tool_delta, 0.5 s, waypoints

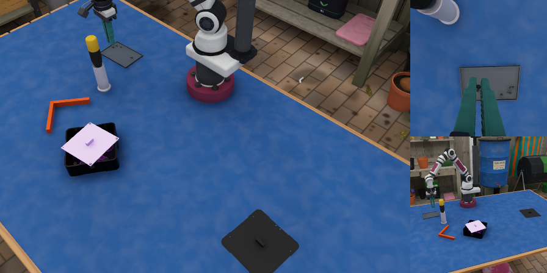R -343 847 1168, -1 100 1, -71 -1 71, 6. Camera 961, 0 77 64, 100 0 0

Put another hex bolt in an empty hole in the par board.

R540478429501500422494
